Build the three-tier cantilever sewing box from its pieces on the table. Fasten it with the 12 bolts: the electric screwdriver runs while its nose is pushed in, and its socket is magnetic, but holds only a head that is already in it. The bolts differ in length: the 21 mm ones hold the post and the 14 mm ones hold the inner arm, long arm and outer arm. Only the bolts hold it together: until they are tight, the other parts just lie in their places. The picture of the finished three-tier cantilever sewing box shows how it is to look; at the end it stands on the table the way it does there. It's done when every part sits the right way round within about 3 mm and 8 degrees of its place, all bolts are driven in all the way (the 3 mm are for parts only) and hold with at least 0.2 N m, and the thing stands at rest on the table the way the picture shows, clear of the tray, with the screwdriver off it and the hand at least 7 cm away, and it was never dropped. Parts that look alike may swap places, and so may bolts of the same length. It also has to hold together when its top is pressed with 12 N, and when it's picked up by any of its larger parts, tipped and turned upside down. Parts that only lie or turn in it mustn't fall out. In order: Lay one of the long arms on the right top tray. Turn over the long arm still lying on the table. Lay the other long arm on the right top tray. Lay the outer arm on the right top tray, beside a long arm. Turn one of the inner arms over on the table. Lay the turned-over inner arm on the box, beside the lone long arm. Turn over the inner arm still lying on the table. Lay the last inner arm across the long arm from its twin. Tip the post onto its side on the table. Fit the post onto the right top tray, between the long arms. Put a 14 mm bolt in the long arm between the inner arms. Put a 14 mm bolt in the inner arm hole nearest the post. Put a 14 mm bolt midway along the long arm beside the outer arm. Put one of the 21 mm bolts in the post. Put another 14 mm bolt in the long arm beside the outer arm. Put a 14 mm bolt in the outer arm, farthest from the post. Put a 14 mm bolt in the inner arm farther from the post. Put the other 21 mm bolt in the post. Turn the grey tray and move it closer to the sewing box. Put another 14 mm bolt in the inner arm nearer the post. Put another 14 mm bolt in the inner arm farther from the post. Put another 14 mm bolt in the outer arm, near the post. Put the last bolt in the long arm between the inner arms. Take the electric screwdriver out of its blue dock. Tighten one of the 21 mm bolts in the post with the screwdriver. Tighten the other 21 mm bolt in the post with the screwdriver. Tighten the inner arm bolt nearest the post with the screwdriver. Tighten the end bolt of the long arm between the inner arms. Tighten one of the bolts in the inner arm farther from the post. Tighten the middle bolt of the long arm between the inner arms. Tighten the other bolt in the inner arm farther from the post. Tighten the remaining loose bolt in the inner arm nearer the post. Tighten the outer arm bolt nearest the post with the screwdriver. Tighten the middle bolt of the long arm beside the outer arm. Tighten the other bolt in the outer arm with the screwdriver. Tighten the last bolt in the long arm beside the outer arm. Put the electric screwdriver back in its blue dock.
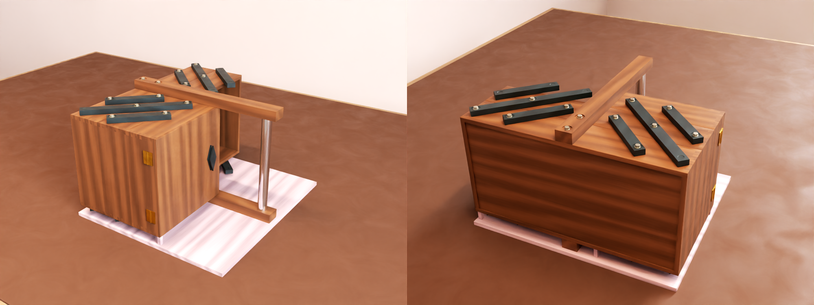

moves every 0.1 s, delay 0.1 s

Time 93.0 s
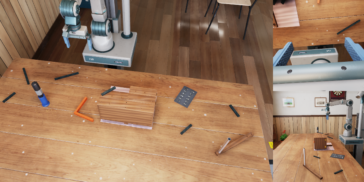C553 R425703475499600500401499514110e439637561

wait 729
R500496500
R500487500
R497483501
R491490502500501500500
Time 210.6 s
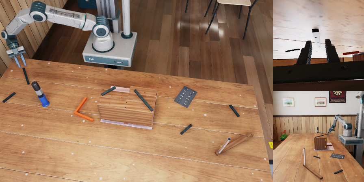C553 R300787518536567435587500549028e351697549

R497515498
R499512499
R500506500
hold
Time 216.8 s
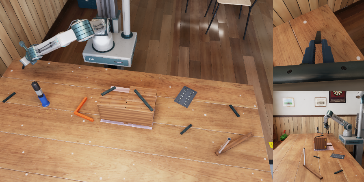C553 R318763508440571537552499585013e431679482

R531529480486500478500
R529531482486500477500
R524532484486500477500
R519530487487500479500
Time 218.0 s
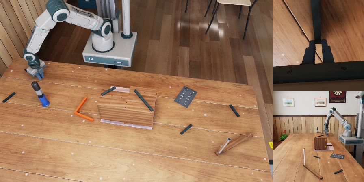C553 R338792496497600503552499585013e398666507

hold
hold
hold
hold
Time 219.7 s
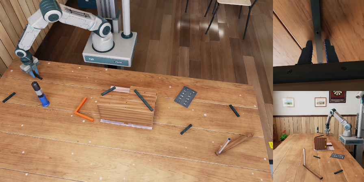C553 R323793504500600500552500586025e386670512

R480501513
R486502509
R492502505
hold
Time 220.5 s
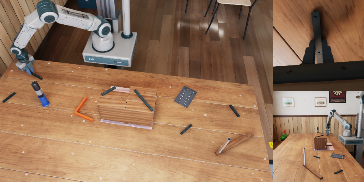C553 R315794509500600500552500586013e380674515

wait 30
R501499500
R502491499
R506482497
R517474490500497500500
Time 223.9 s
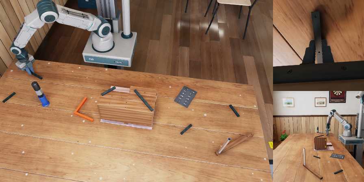C553 R316792509500600500552500586012e380673515

R530472483501494500500
R539471478501491500500
R543473476500489500500
R544474475500488500500
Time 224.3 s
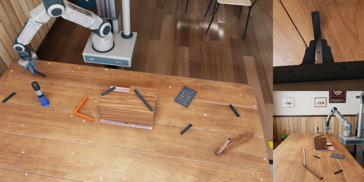C553 R330779501500600500542500591012e395661515

R545476475500488499500
R546477474500488499500
R546479473500488499500
R547479473500488500500
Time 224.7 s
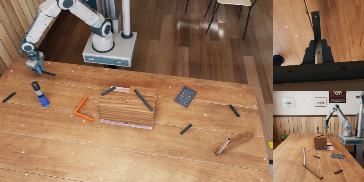C553 R347771492500600500528500596012e406654517

R548479472500488500500
R548479473500489500500
R548480473500489499500
R547480473500488499500
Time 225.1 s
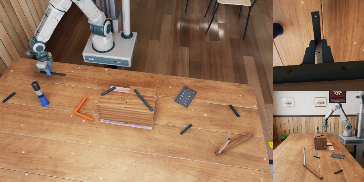C553 R366762482499600500512500599012e420648522

R547481473500488500500
R547482472500488500500
R547483472500488500500
R547484473500488499500
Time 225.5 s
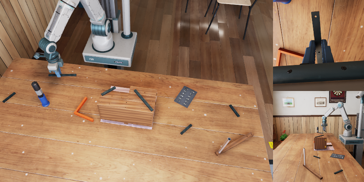C553 R385755471499600500495500600012e429644527

R548484473500488499500
R548484472500488500500
R549484471500488500500
R549485472500489500500
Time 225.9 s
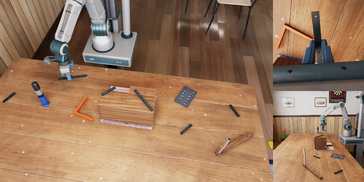C553 R405748460499600500478499598012e435643529

R549487472500489499500
R550488472500488499500
R549488472500488500500
R549489473500488500500
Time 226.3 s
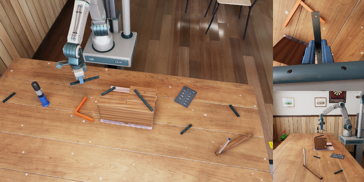C553 R428742447499600501461499592012e441644526

R549491472500488500500
R549494472500488500500
R548496472500489500500
R545500474500490499500
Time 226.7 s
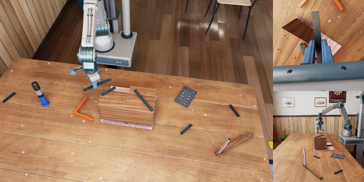C553 R445740438499600501448499585012e445646521

R539504477500493499500
R531510482499496500500
R523514487499498500500
R514515492
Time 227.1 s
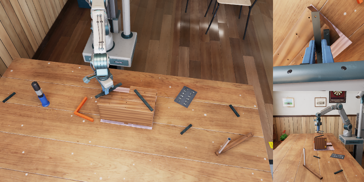C553 R460742429499600500441499580012e451651512

R506513496
R502507499
hold
R500500500
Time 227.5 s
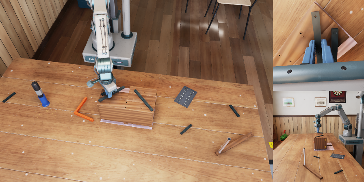C553 R463746428499600500440499580012e453653509

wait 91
R500502500
R499506499500501499500
R499509499
R499508500
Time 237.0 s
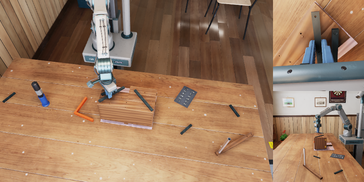C553 R463747428500600500440500580012e453654509

R500506501
R500505500
R500504500
R499502500501500500500
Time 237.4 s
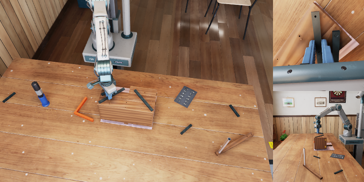C553 R463750428500600500441500581012e453654508

hold
hold
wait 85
R499500500500500500515
R499500500500500500509
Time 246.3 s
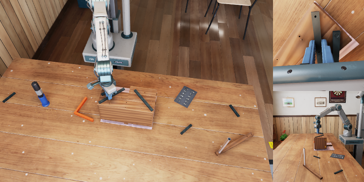C553 R463750428500600501441500581012e453655508

hold
hold
hold
R500492500
R500481500
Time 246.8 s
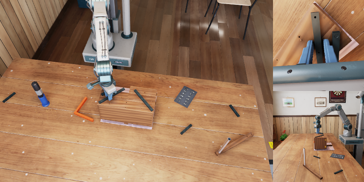C553 R462750428500600501441499581021e452654508

R493469501
R483462503500499500500
R469462506
R457468510500498500500
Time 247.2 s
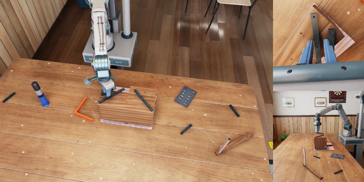C553 R460740428500600501440500580021e451652511

R449476511500497500500
R445481511500497500500
R444486510500497500500
R444490510501497500500
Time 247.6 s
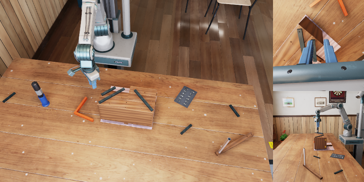C553 R441729432500600500438500578021e443648518

R443493511501497500500
R442496511500497500500
R442498511500497500500
R442499511500497501508
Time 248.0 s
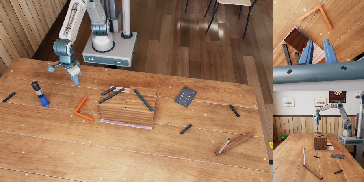C553 R415725436501600501434500575021e435646520

R443501511500497501500
R443503512500497500497
R443504512500497500500
R443505512500497500500
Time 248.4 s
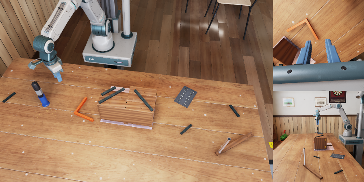C553 R394726440500600501431500572026e429647519

R443508512500497501500
R443509511500497501500
R443511510
R444513510500497500500
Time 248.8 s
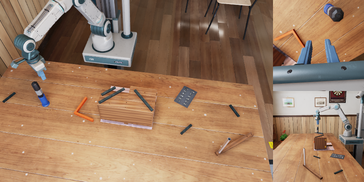C553 R371728445500600501428500569026e420651515

R444515510500497500500
R445516510500497500500
R445517510499497501500
R446520510499497501503
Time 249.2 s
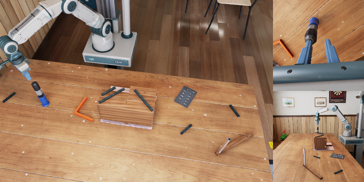C553 R349734448501600501425500567026e408658511

R447523510500497501500
R449526510500497500500
R450529509500497500500
R452532509
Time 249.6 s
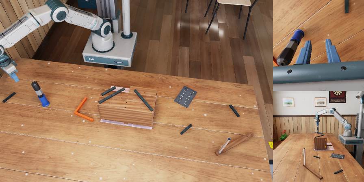C553 R327743452501600501422500563029e394668507

R455536508500497501500
R459540508499497501500
R463544507499497501500
R468547506500497500500
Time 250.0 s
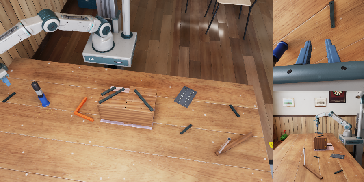C553 R307759456500600501420500560029e376688505

R475548505500497500500
R481546504
R488540502
R493534501
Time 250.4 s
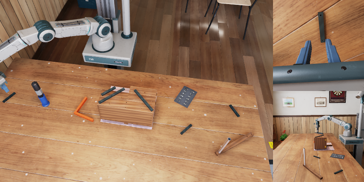C553 R298776458501600501418500557029e369700505

R497526500
R499519500
R500511500
hold
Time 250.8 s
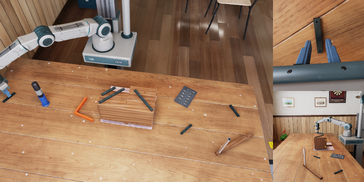C553 R296788458500600501418500557029e367707504

hold
R500499500
hold
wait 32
R499504499500499501500
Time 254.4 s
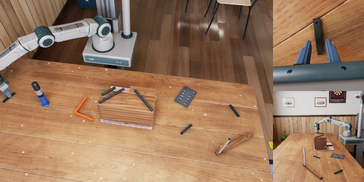C553 R296789458500600500418500557029e367707504

R498510498500498501496
R498514498
R499512499
R499506500
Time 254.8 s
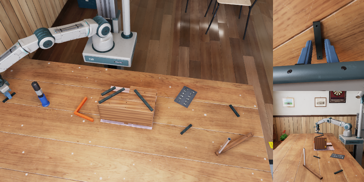C553 R295793457500600501417499556025e366710504

R500502500
hold
R500500500500500500474
hold
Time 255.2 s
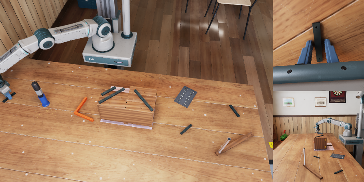C553 R295794457499600500417499556025e366711504

hold
hold
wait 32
R500497500
R501487500
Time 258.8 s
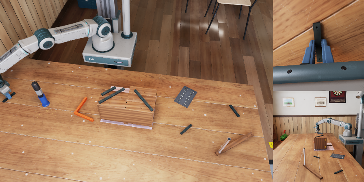C553 R295794457500600501417499556012e366711504

R501474500
R505460499500501500500
R509451498500502500500
R516446496500502500500
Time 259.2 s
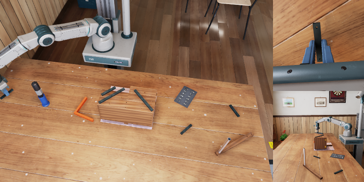C553 R296782457499600500418499557012e368706504

R522447495500502500500
R528450494500503499500e526461498
R533454493500503499500
R538458492501503499500
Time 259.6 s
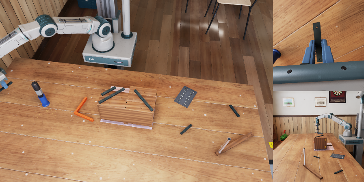C553 R306761455499600500420500560012e376689505

R541461492501503500500
R545465491500503500500
R547468491500503500500
R549471491500503499500
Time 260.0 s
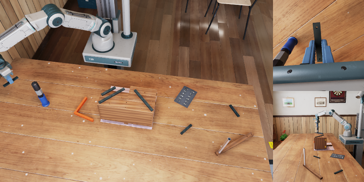C553 R323746452499600500422499563012e389674505

R550474490501503499500
R551478490
R552481489500502500500
R553483490500503500500
